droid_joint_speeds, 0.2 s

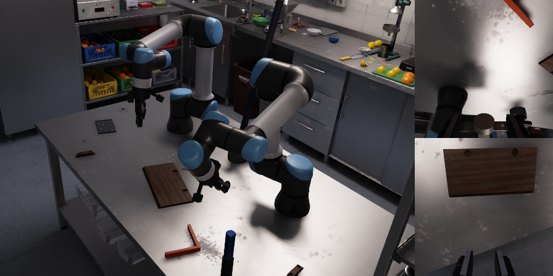R joints 22 1 96 105 91 43, 498 -101 1073, 13 4 -99, 35 93 8, 24. L joints -16 10 90 62 89 3, 475 392 1025, -59 -19 -78, 33 -94 -2, 49. Camera 1267 1269 1892, -56 -67 -50, -79 62 5

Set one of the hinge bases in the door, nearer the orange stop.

[0.44, 0.10, 0.25, 0.63, 0.13, 1.18, 0.71, 0.38, 0.31, -0.23, -0.43, -0.30, 0.20, 0.54]
